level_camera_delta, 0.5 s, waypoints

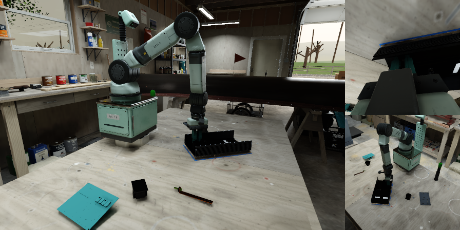R 128 383 903, 0 100 0, 97 0 25, 16. Camera 418, 0 26 97, 100 -1 0

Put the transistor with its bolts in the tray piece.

R500507500500500500484
